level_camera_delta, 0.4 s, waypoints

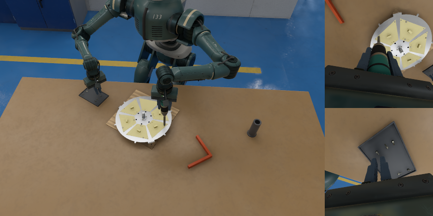R -364 1140 988, 0 100 -1, -81 -1 -59, 9. L 10 967 744, 0 100 0, -99 0 16, 36. Base. Camera 1173, 0 80 61, 100 0 0

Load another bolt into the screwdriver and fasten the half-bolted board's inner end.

R500502498500493500501 L500499500500501500487 B500500500
